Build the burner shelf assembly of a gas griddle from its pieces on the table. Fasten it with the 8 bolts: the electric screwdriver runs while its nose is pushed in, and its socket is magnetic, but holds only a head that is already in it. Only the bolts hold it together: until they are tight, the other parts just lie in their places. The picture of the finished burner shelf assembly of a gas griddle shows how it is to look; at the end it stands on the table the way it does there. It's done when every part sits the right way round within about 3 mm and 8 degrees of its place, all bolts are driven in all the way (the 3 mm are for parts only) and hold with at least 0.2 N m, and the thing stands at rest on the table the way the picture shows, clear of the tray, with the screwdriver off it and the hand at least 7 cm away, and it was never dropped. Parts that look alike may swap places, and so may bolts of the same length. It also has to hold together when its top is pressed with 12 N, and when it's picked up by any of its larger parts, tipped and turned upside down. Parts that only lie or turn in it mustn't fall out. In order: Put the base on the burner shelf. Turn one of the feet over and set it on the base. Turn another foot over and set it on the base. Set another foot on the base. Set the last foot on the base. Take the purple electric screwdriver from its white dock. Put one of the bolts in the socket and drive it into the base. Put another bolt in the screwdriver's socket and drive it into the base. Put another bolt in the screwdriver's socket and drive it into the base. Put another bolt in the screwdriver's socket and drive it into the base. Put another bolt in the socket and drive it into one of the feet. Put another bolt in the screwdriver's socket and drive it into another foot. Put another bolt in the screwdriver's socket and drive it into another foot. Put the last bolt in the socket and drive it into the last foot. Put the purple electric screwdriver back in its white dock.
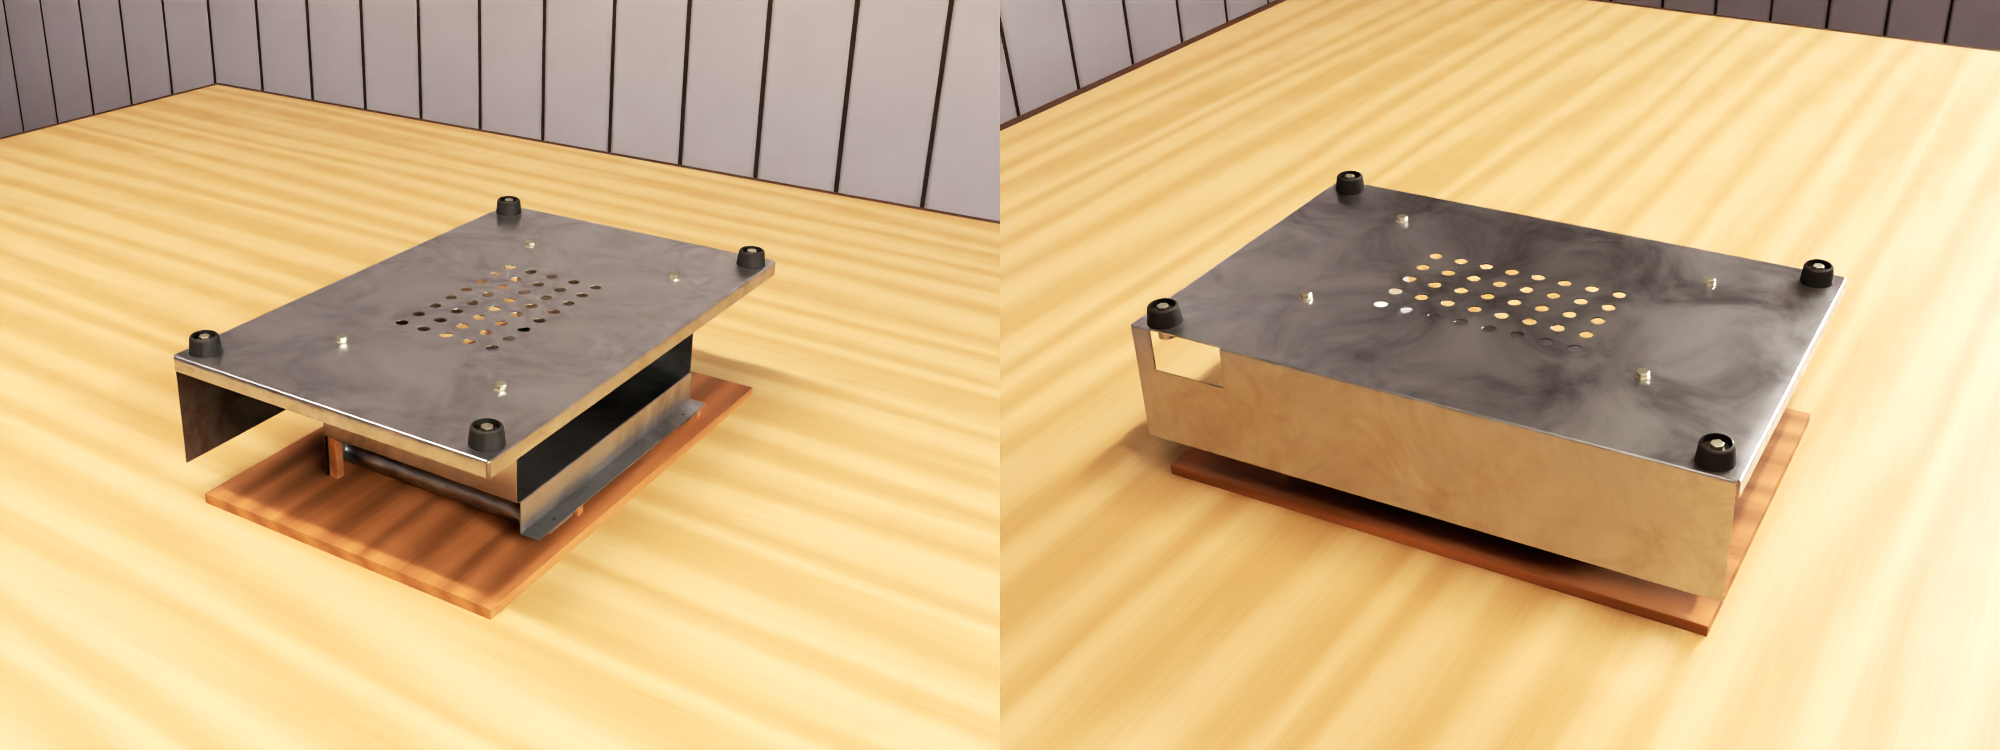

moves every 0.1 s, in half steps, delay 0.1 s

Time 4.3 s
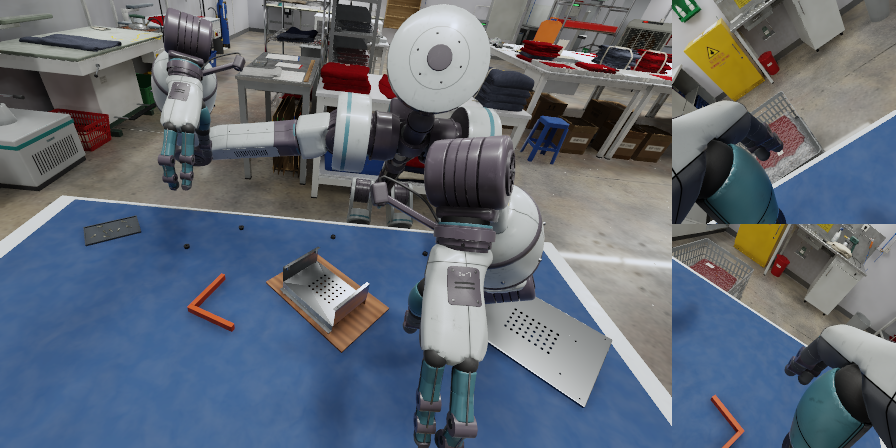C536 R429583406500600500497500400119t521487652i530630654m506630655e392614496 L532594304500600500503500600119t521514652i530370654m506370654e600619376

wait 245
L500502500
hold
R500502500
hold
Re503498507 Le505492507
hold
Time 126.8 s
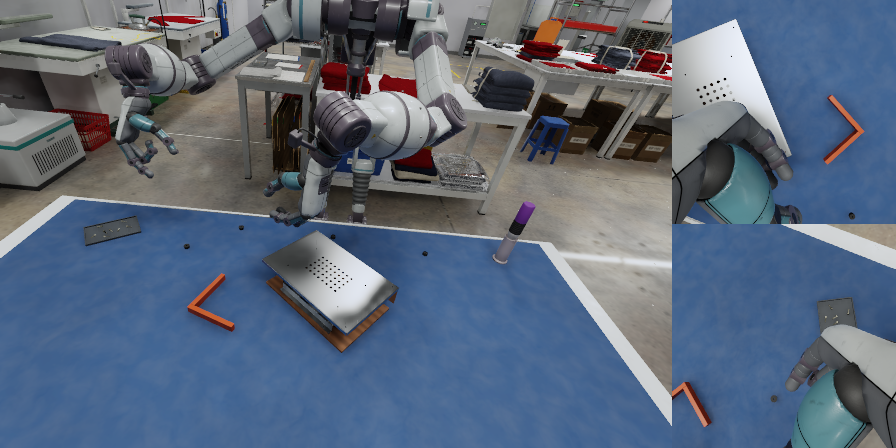C536 R386608452569567474428565475047t522513652i521606655m509554593e368584585 L471602405425551541460415534030t521467653i530417654m506417655e577570477

R513538482485456534500t502509483i502491485
R515542482485456534500t501507489i502491486
R515546480487456534500t500507495i502491491
R517550480489456537500i502491496
R517556480491458537500t500506500i501491499
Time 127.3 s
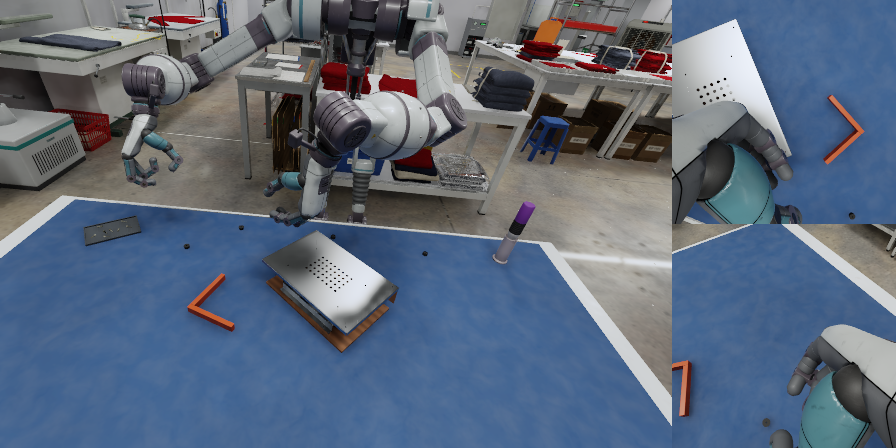C536 R389618448555583489429540442026t524526634i524591636m509554593e367582584 L471602405425551541460415534030t521467653i530417654m506417655e577570477

R517562480490458539500t500506500i500495500
R517568480492458539500t500498500i500497500m500500499
R521578481494458540500t501500499i501495499m500500497
R523586479494460540500t501502498i501493497m500499496
R523586479495464536500t501506498m500500496
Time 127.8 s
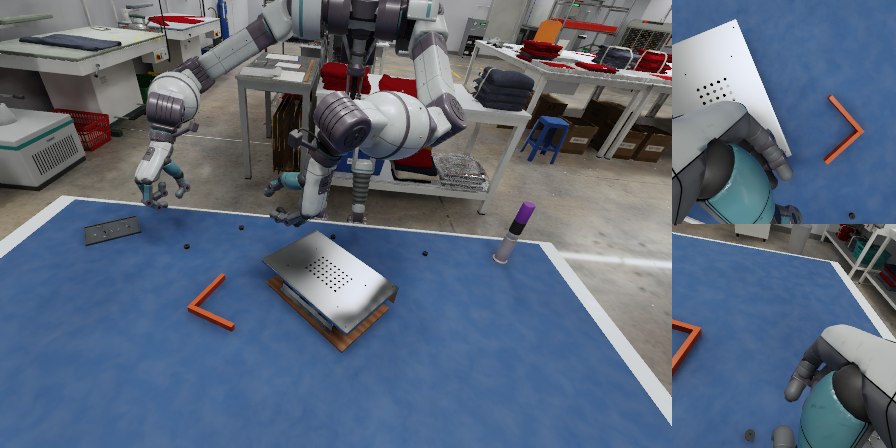C536 R393638443522598500451511413016t524531633i526580635m509554591e369584580 L471602405425551541460415534030t521467653i530417654m506417655e577570477

R519580483496470530500t500506499m500500496
R514564486497478524500t499501501i499506502m500501504
R510550489498486516500t499499502
R507528495499492508500i499505502
Rm500500501
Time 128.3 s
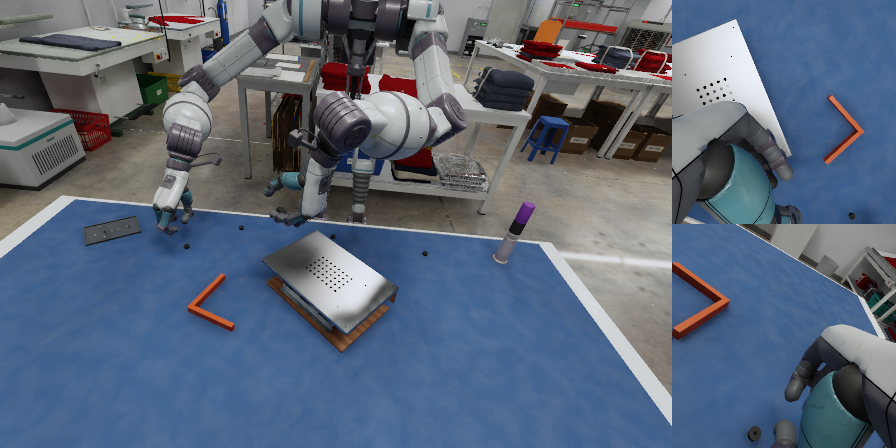C536 R396655439500600501470501405013t524535633i526582635m509554592e374590576 L471602405425551541460415534030t521467653i530417654m506417655e577570477

hold
hold
hold
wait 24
R500512500
R502528500
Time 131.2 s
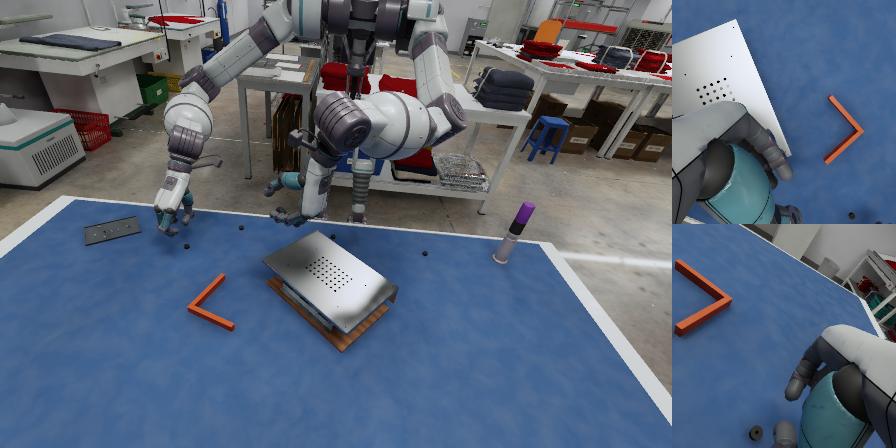C536 R396655439500600500470500404013t524535633i526582635m509554593e374591576 L471602405425551541460415534030t521467653i530417654m506417655e577570477

R504552503
R506568503
R506568503
R504552501498500502500
R500534500
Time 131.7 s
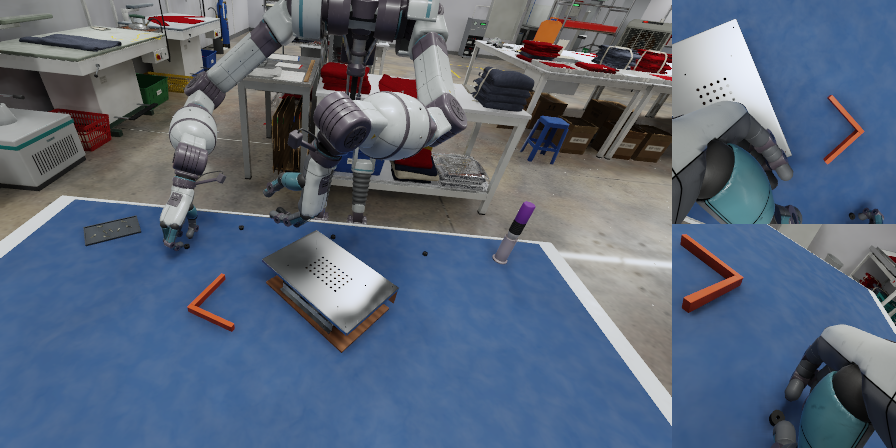C536 R396670439500600501470501404013t524535633i526582635m509554593e379596576 L471602405425551541460415534030t521467653i530417654m506417655e577570477

R500522502e504504501
R500510500
hold
hold
hold
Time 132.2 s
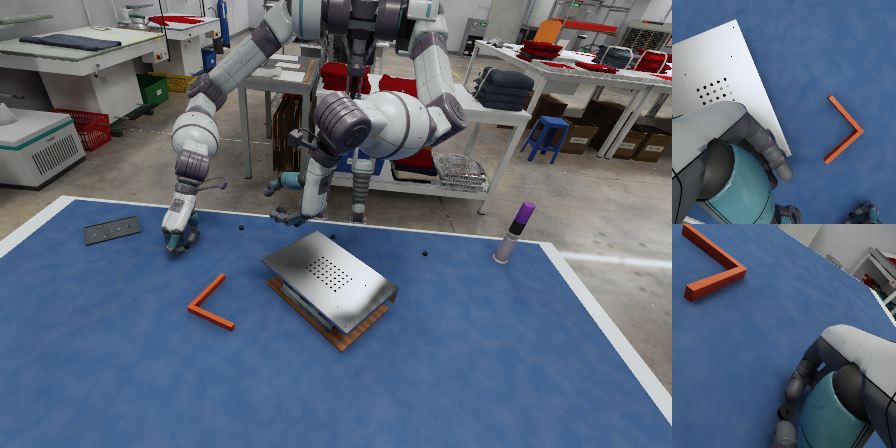C536 R396674439499600500470500404013t524535633i526582635m509554593e380598576 L471602405425551541460415534030t521467653i530417654m506417655e577570477

R500500500
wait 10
R500502500
hold
R500502500
R500502500t500502500i500499500
Rt500505500i500495500
hold
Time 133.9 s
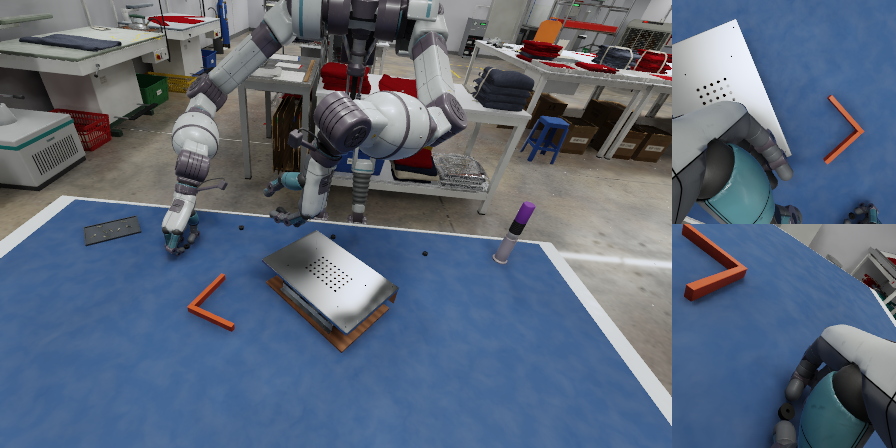C536 R396674439499600500470499404013t524535633i526582635m509554593e380598576 L471602405425551541460415534030t521467653i530417654m506417655e577570477

Ri500496501
Ri500496501
Ri500495500
Rt500502500i501495500
Rt500499500i500499500
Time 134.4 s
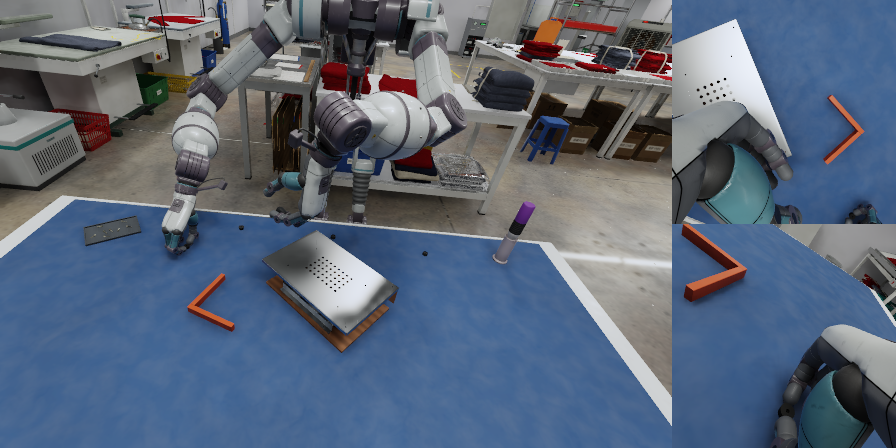C536 R396674439499600500470499404005t524540633i526575635m509554593e380598576 L471602405425551541460415534030t521467653i530417654m506417655e577570477

Rt500501499i500499499m500500499
Rt501503498i501498499m500499496
hold
R500502500i500497499m500500496
Rt500503499m500500496
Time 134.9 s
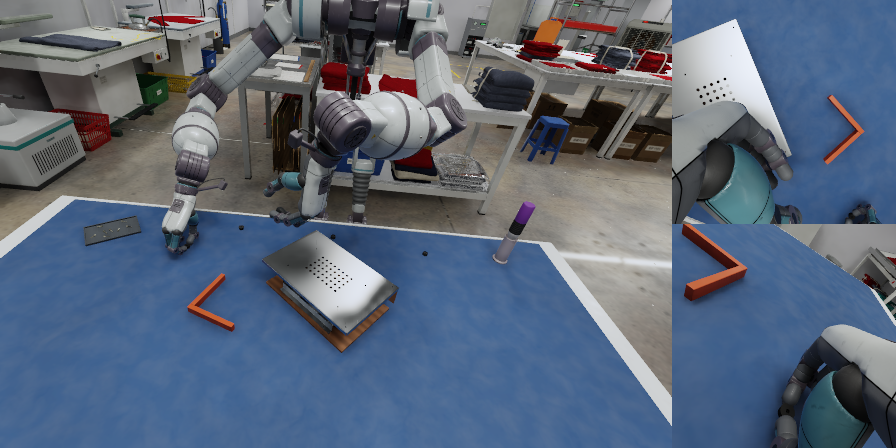C536 R396674439499600500470499404004t524540633i527574635m509554590e380598576 L471602405425551541460415534030t521467653i530417654m506417655e577570477

Rm500500496
Rm500500496
Rm500500496
Rm500501497
Rt501503499m500501498e537540511
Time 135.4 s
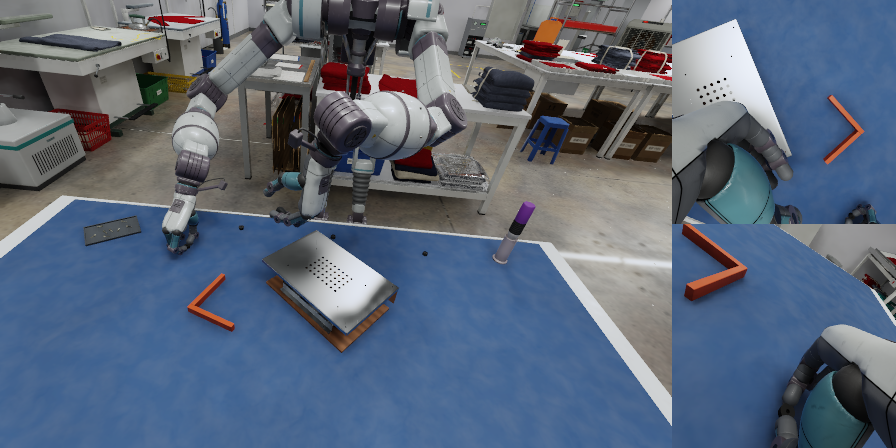C536 R396674439499600500470499404003t524540633i527574635m509554583e380598576 L471602405425551541460415534030t521467653i530417654m506417655e577570477

hold
hold
hold
hold
hold
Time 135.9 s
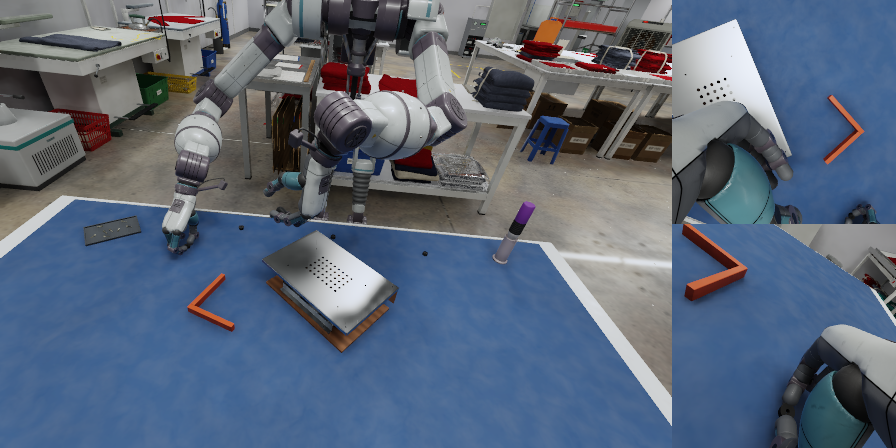C536 R396674439499600500470500404004t524540633i527574635m509555581e385603577 L471602405425551541460415534030t521467653i530417654m506417655e577570477

Rm500500499
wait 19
Lt500501500i500499500
Lt500508501i499491502m500506496
Lt500523503i497475503m501522479
Lt501535501i494464500m502529456
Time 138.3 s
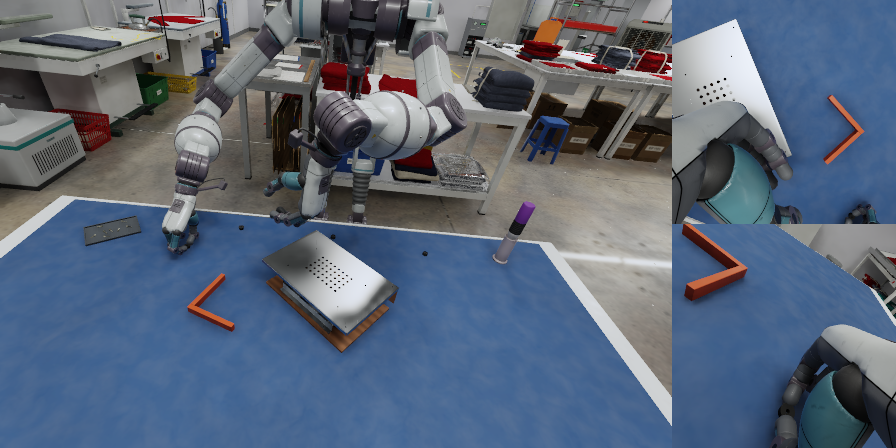C536 R396674439499600500470499404004t524540633i527573634m509555580e385603577 L471602405425551541460415534030t521467653i530416655m506417655e577570477

Lt501534498i493467496m502521452
Lt501525496i495479496m501504466
Lm501500483
Lm500499492
Ri500498500
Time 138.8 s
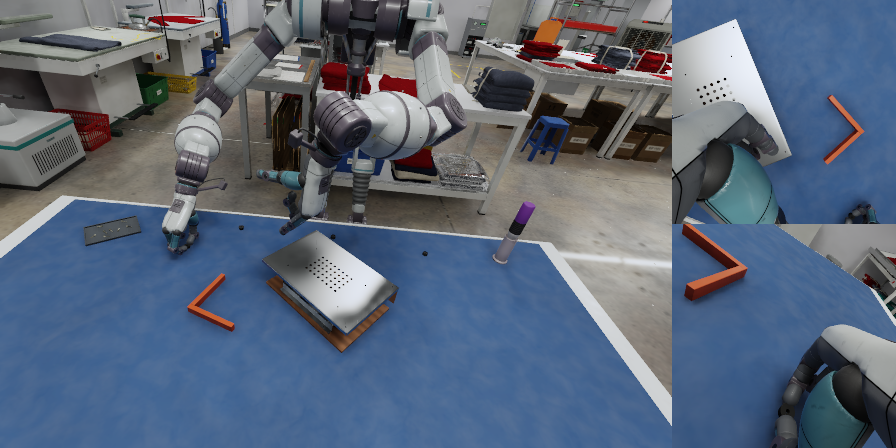C536 R396674439499600500470499404004t524540633i527573634m509555580e385603577 L471602405425551541460415534083t522512652i522371653m508445597e577570477

hold
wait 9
Lt500494501i500501500
R500496500 L502502502499498504500t500491501i500504501
R500490500 L503504508497496510500t500491501i500507501
R500476500t500504499i500497499 L506508513496494516500t500491501i500507500
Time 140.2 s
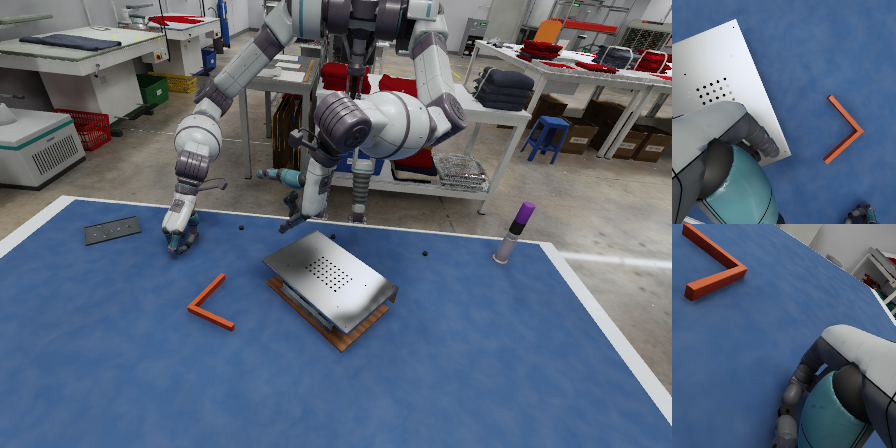C536 R396674439499600500470500404004t524540633i527574635m509555580e385603577 L471602405424551541461414534076t522508653i522377655m508445593e577570478

R502460500 L506508515495492521500t500491500i500506499
R508438499496496489500 L507512521494490525500t500489500i500505498
R516426498490492474500 L508520525492490527500t499489500i499506499
R525426496483488461500 L508524529492490529500t500491498i500508500
R533434495479484452500 L508526531494490529500t501490491i500510496
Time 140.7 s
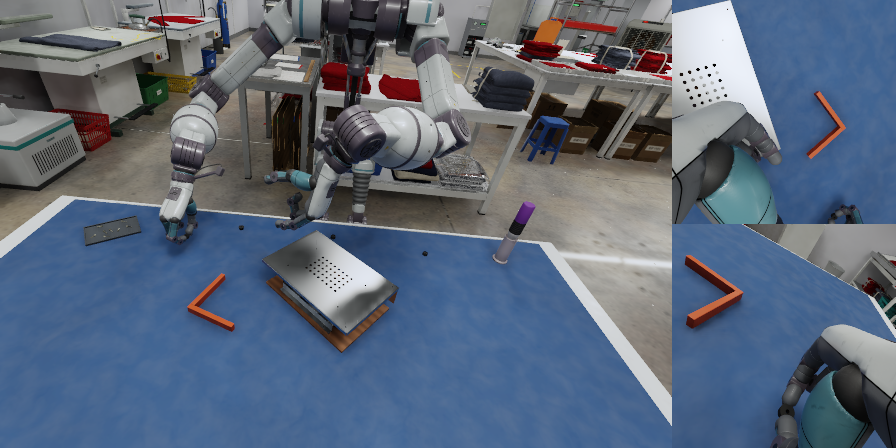C536 R398664439504600497472499404003t524541633i527574635m509555580e380599579 L472604409415540533473411536057t522494653i522388655m508445593e588584486

R539438494477482448500 L510530532496490530500t502490485i501510490
R544436490477482448500 L510534532496492530500t502491482i502509485
R550434489477484448500 L510538532496492530500t501494488i502508485
R556438488475484448500t501503499 L510540532496490530500t500493495i502508491
R558444488475484448500e540552504 L509544536496492528500t500493499i502509496
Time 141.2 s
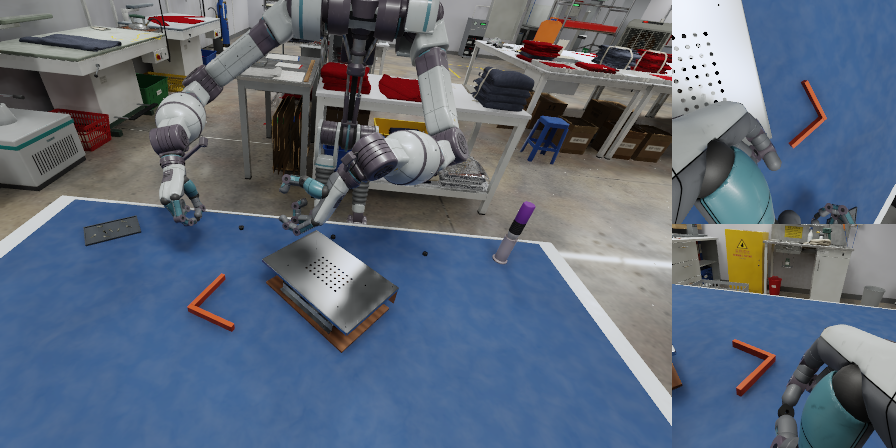C536 R411644437549586483485489402003t524541633i527574635m509555580e374592585 L473611417404516524494409540031t524477634i524406639m508445593e597601502

R559448486475484448500 L507544535496492526500t500491500i501509499
R561454487473484448500 L499544532497494522500t500500499i500500499e511546562
R563456483473484448500 L490534527497494518500t501499499i500500499m501500497
R569464482473484448500 L477524521498498512500t501495498i501505498m501501496
R577474483473484450500 L467516515m500500496
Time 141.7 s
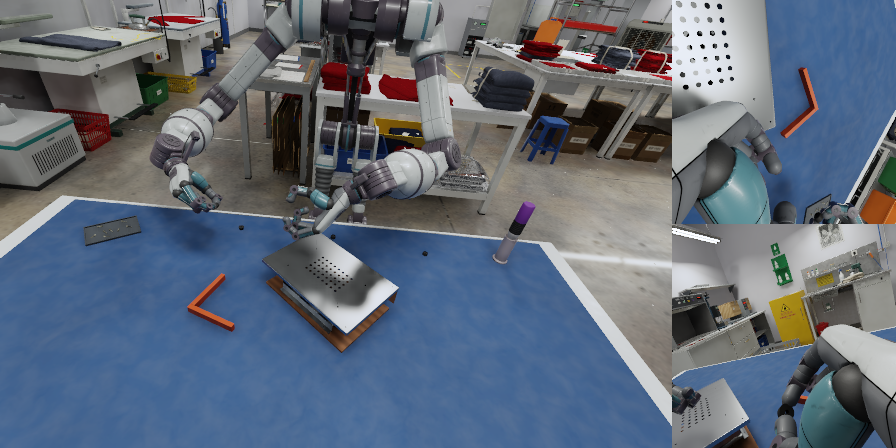C536 R428629433583551477491473404003t524541633i527573635m509555580e391609583 L474620425402497517510411544020t524470633i525414635m508445592e601615518

R578478481474486454500 L465502507t500494499i501505499m500500496
R576482481478488458500 L469498506t500495499i500504499m500500496
R567492483483490467500 L475502506i500503500m500500496
R554496488487492476500 L481500505t499504502i499497502m500500504
R531498492492496487500 L490498503t499505502m500500507
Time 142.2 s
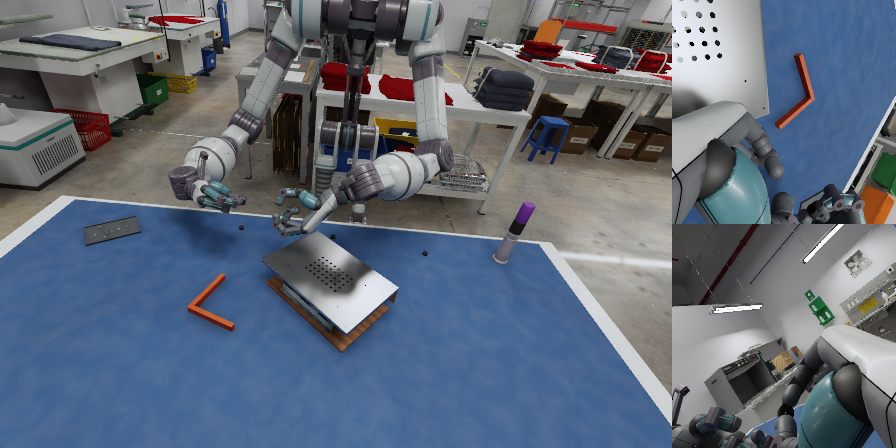C536 R446622430597515481489458410003t524541633i527573635m509555580e418626572 L466622428402495517512411544008t525462631i526422633m509446586e596617519

R512500498497498493500 Lm500500507
L498500500
hold
hold
R500502500
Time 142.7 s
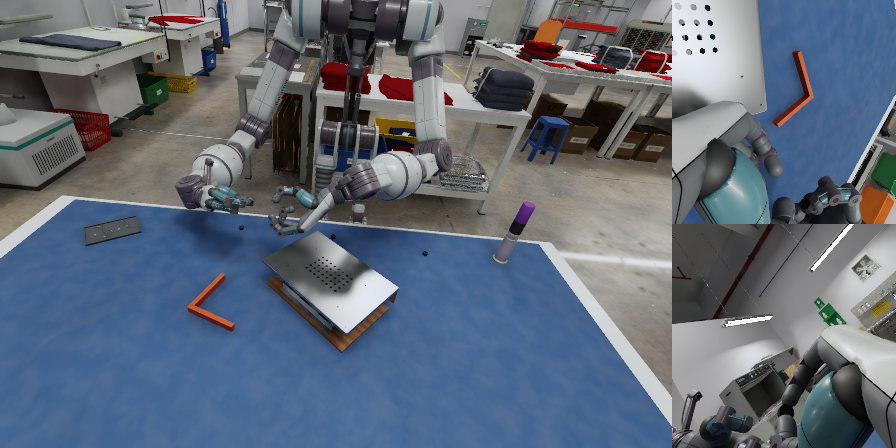C536 R452621429598506483488455412003t524541633i527573635m509555580e424628569 L464622428402495517512411544013t524466633i526418635m509446593e594617519

hold
hold
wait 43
L494500501500502498500
L484500502499506496500
L465498503497512490500
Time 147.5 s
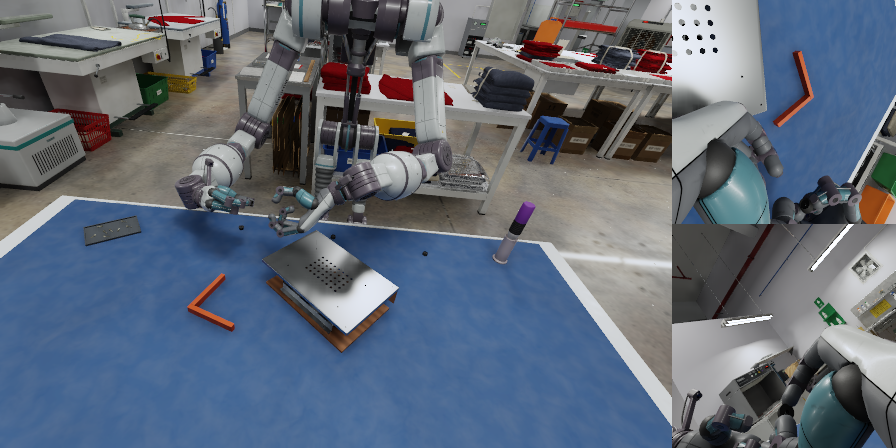C536 R452622429598506483488455412003t524541633i527573635m509555580e424628569 L464622428402496518512411544014t524466633i526418635m509446593e594617519

L449498505496520485500
L445496506496518485500
L450498509497512490500
L464502511
L477498509
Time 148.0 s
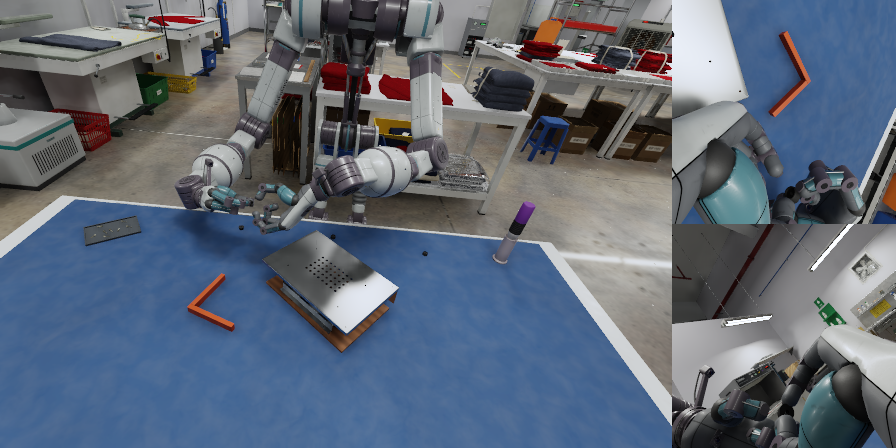C536 R452622428598506483488455411003t524541633i527573635m509555580e424628569 L452622430405506530509411545014t524466633i526418635m509446593e586611510

L489502504
hold
L498500500
hold
hold
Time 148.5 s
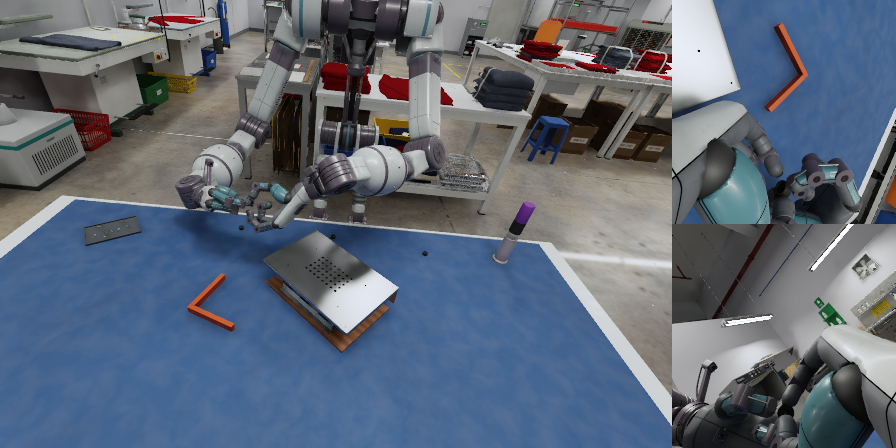C536 R452622429598506483488455411003t524541633i527573635m509555580e424628569 L449622431405506530509411545014t524466633i526418635m509446593e583611509

hold
Lt500498500i500502500
Lt500495500i500505500
hold
Li500505500
Li500505500
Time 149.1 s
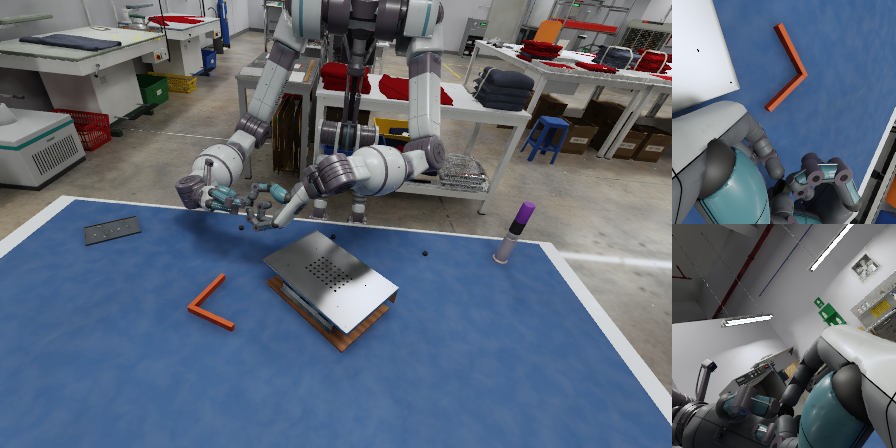C536 R452622429598506483488455412003t524541633i527573635m509555580e424628569 L449622431405506530509411545007t524462633i526422635m509446593e583611509

Lt500499500i500505500
Lt500504500i500505500
Li500505500
Lt500499499i500501499
L500500500t500495499i500501498m500500497
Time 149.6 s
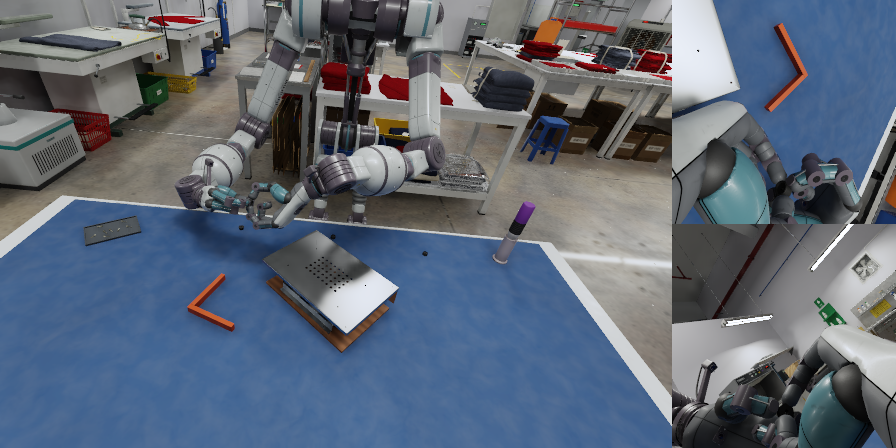C536 R452621429598506483488455412003t524541633i527573635m509555580e424628569 L449622431405506530509411545006t524464633i527429636m509446593e583611509

Lm500501496
Lt501496499i501502499
Lm500500496
Lm500500496
Rt501504499i501497499 Li500503499m500500496
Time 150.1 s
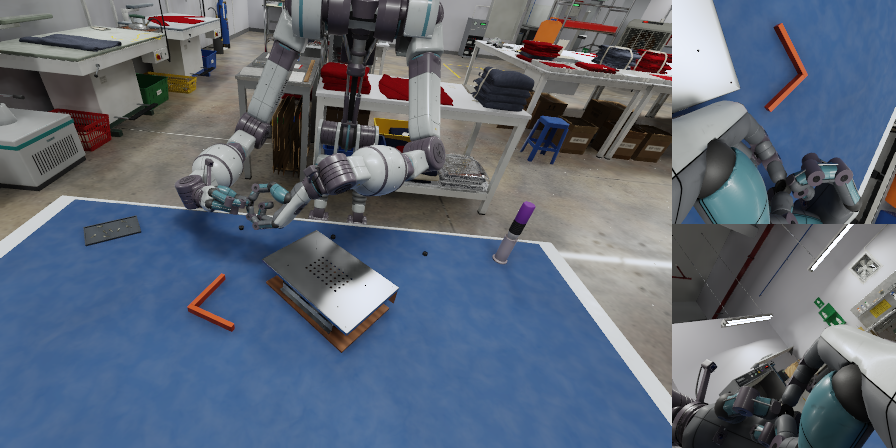C536 R452622429598506483488455412003t524541633i527573635m509555580e424628569 L449622431405506530509411545003t524460632i528428635m509446587e583611509

Lm500500496
hold
Lm500499497
hold
hold
hold
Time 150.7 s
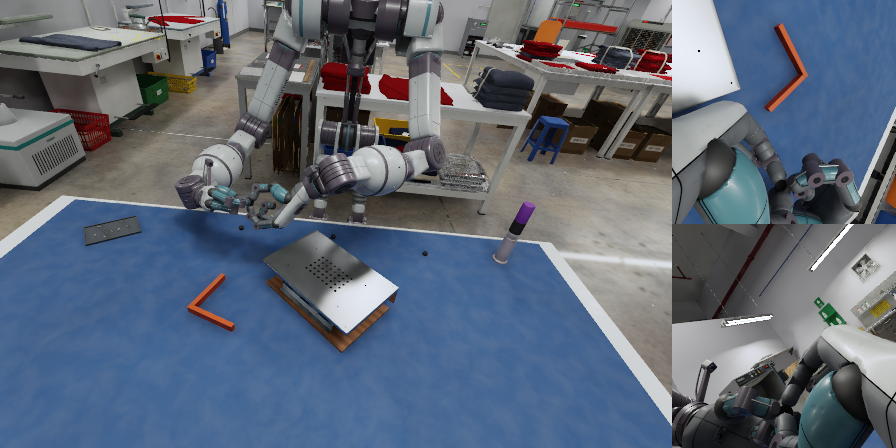C536 R452622429598506483488455411002t525542633i527573635m509555580e423628569 L449622431405506530509411545003t524460632i527429634m509445581e583611509

hold
hold
hold
hold
hold
hold
Ri500496499
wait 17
Rt500501499i500498499
Rt500499500i500499500
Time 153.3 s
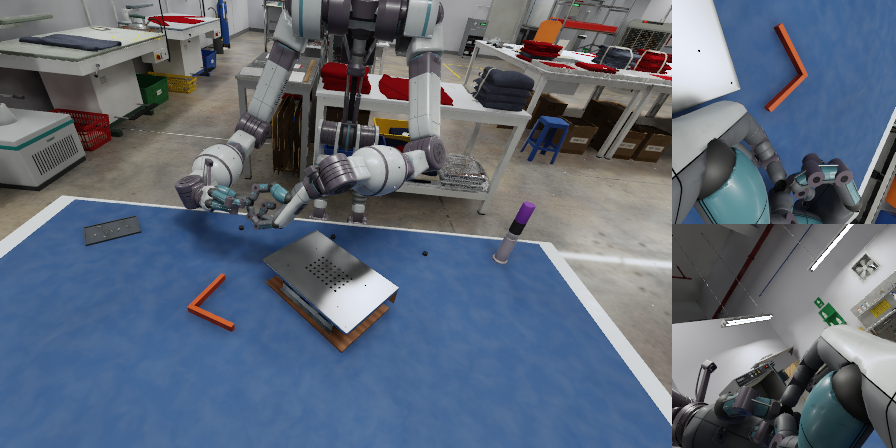C536 R452622429598506483488455412002t525542633i527573636m509555580e423627569 L449622431405506530509411545003t524460632i527429635m509445581e583611509

Ri500501500
Rt500499500
Rt500498500i500502500
Ri500502500
Rt500494500i499506500m500500501
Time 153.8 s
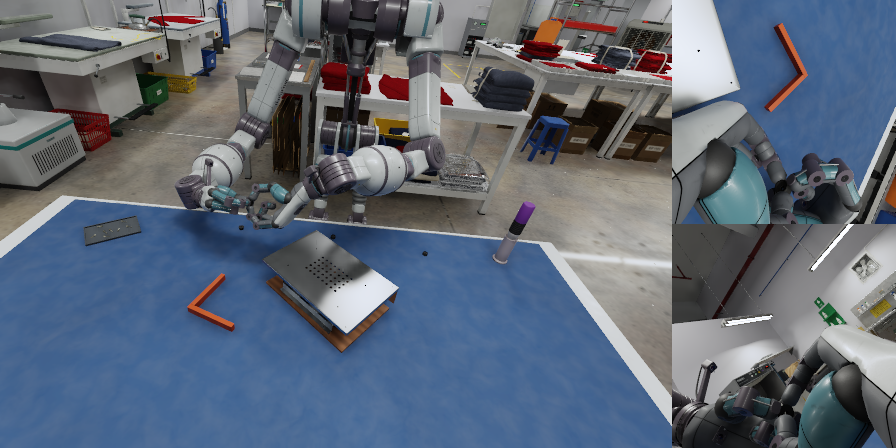C536 R452622429598506483488455411004t525541633i527574636m509555580e424628569 L449622431405506530509411545003t524460632i527429635m509445581e583611509

Rt500493501i499510500m500499506
Rt500495500i499507500m500499509 Lt500496499
Ri500503500m500500508
R492500501m500500506 L507500497
R479498503i500499500e483494504 L517498494
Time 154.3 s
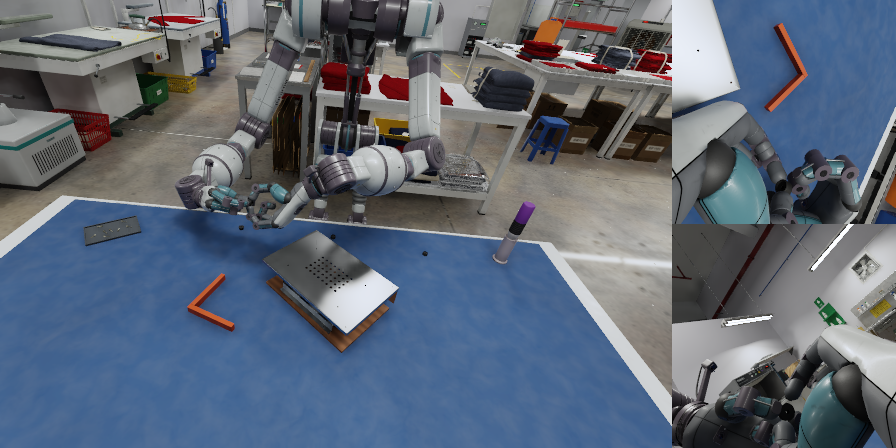C536 R452622429598506483488455411015t525534633i526583636m509554590e424628569 L449622431405506530509411545003t524460633i527428635m509445581e583611509

R469498508501502506500m500500502 L532498488498502498500
R467498515503504519500 L543498484494504497500
R475498521504506529500 L556498478489510492500
R484498524505506535500 L567502471480516485500e544466472
R490502525506506539500 L578502463471522480500
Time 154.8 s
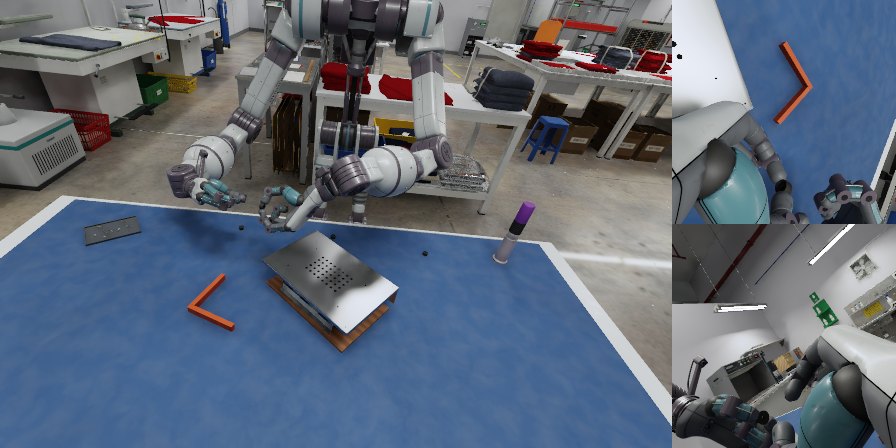C536 R445622431597517481491455411014t525534633i526582636m509554592e415625573 L458622428406510533508413548002t524460633i527428635m509445581e589610508

R493504523506506539500 L585504460467526477500
R494510525506504539500 L589506458465528475500
R492512529506504539500 L589506458464528472500
R491512531506502539500 L587502458462530472500
R491516533507502537500e429444532 L587502458462530472500
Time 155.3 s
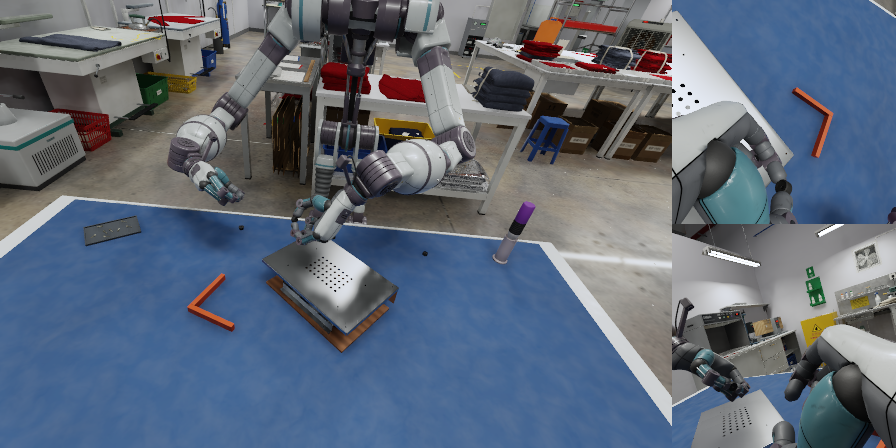C536 R442625438582554479503459409014t525534633i526582636m509554592e398615584 L483625417423544546504432573002t524460633i527428635m509445581e602598500

R491518531507500537500 L587504460464528472500
R491520531506500539500 L586506462464528472500e547456483
R493522531506500539500 L584506464464528472500
R493524531506498539500 L584504464464528472500
R493528531508496540500 L584506466463528474500
